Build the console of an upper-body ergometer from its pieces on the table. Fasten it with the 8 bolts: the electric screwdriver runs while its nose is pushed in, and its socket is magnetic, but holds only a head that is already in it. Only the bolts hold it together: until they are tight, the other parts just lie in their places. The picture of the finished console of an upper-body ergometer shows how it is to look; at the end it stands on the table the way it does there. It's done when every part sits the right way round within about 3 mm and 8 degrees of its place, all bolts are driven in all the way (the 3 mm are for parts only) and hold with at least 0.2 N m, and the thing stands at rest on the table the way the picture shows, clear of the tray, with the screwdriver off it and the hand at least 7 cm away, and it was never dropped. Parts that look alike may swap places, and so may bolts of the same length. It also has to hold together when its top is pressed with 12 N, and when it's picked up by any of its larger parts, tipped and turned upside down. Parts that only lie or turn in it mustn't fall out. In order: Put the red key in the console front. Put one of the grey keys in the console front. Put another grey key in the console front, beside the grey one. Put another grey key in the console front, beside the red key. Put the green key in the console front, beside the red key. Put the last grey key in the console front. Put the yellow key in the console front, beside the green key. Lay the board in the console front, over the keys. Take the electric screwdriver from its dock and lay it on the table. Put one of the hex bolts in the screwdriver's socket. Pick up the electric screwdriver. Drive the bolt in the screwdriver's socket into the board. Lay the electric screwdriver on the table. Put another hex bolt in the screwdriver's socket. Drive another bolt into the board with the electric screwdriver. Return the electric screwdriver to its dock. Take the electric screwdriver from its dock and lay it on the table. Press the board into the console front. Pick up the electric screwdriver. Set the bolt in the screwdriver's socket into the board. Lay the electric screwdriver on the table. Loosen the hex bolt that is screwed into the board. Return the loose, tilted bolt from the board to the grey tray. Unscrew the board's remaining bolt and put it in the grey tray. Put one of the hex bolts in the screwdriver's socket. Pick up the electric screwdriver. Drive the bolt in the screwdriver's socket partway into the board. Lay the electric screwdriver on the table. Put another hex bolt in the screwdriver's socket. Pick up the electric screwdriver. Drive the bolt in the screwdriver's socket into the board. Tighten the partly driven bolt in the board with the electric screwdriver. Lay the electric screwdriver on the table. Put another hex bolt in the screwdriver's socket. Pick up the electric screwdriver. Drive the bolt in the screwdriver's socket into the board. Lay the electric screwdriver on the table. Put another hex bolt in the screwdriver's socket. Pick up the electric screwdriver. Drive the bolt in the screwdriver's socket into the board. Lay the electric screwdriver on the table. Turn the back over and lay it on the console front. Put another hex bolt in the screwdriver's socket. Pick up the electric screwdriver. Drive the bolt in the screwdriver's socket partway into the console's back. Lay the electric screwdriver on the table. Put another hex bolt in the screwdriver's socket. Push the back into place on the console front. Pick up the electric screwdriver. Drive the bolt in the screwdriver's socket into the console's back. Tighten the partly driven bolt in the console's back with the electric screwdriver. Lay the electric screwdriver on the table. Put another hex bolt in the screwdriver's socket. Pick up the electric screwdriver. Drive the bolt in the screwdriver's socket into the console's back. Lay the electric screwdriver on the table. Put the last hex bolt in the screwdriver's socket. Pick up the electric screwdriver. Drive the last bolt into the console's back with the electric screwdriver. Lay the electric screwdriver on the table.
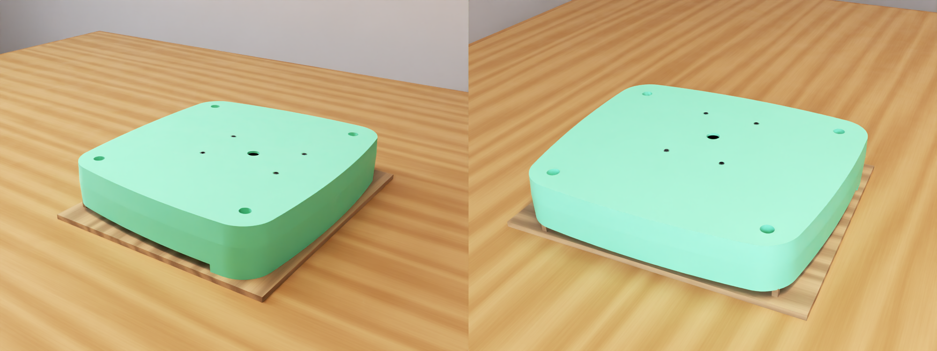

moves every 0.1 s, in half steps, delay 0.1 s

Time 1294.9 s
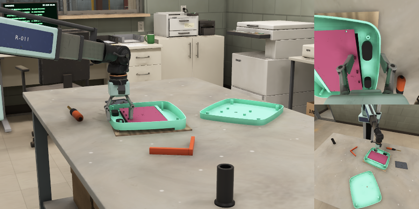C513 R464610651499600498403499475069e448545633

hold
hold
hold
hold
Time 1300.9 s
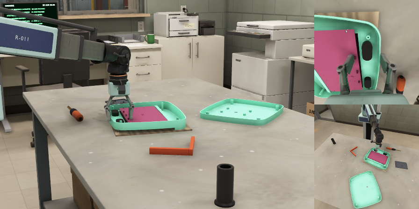C513 R464610651499600498403499475069e448545633

hold
hold
hold
hold
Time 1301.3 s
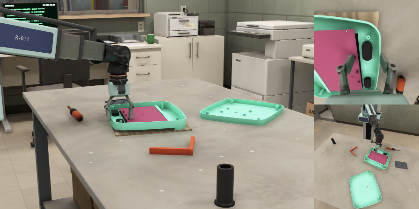C513 R464610651499600498403499475069e448545633

hold
hold
hold
hold
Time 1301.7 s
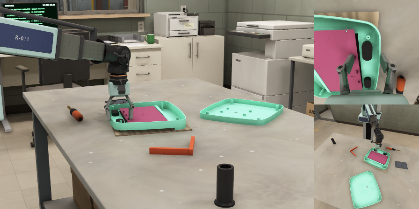C513 R464610651499600498403499475069e448545633

hold
hold
hold
hold
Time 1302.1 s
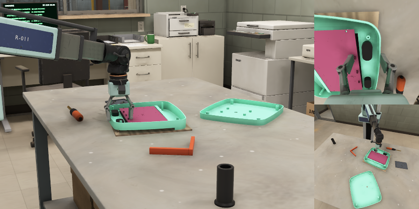C513 R464610651499600498403499475069e448545633

hold
hold
hold
hold
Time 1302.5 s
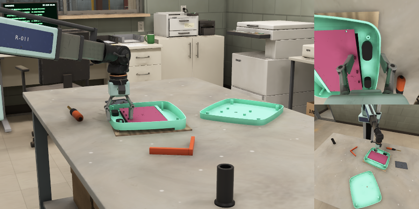C513 R464610651499600498403499475069e448545633

hold
hold
hold
hold
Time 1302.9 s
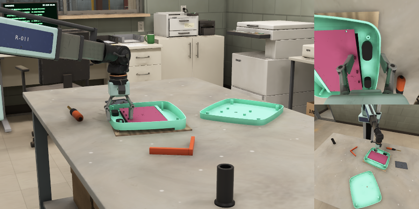C513 R464610651499600498403499475069e448545633

hold
hold
hold
hold
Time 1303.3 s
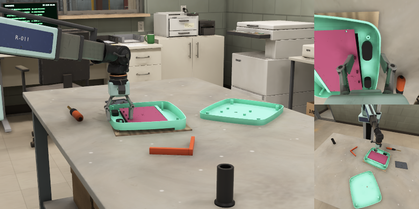C513 R464610651499600498403499475069e448545633

hold
hold
hold
hold
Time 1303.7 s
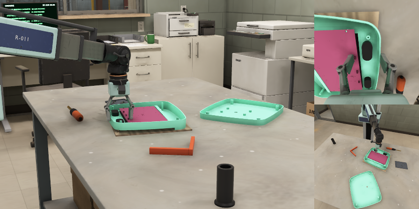C513 R464610651499600498403499475069e448545633

hold
hold
hold
hold
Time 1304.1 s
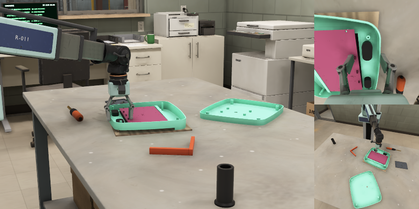C513 R464610651499600498403499475069e448545633

hold
hold
hold
hold
